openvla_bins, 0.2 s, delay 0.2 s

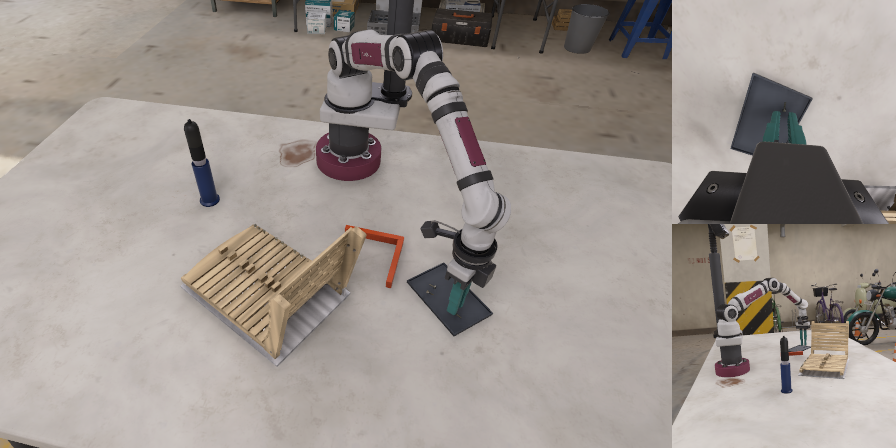R 225 150 887, -1 71 71, -67 52 -53, 11. Camera 765, -1 -71 -70

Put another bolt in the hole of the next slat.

128 132 132 128 129 129 35
